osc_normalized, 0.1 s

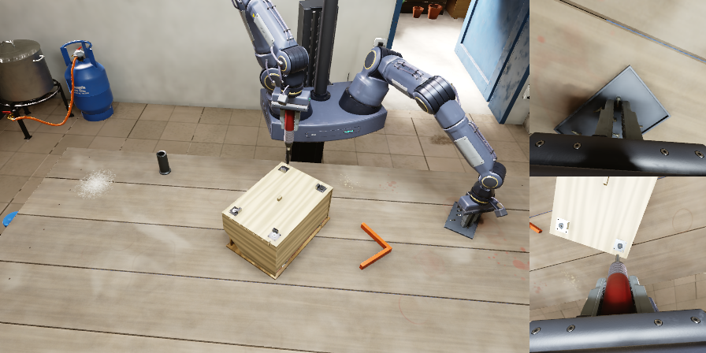R 309 -209 321, 0 1 -100, -42 -91 -1, 32. L 560 381 15, 1 0 -100, 0 -100 0, 10. Base. Camera 1309 -476 1033, -73 14 -67, 18 98 1

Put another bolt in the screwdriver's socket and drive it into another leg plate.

[0.001, -0.002, -0.011, 0.000, 0.000, 0.000, 0.61, 0.000, 0.000, 0.000, 0.000, 0.000, 0.000, 0.99, 0.000, 0.000, 0.000]
